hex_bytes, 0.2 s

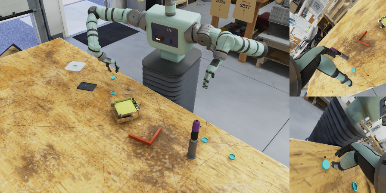R -226 962 1534, 2 100 0, 100 -2 2, 26, tips 14 30 104, 19 66 107, 5 70 105. L 310 719 1053, 0 100 0, 56 0 83, 81, tips 13 10 103, 18 -89 104, 3 -89 105. Base. Camera 1026, 0 61 79, 100 0 0

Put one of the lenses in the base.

7FD7F988A8008008007AD7F376181A80F80C7F3800800800800800800800800800000800800800800800800800800800800800800
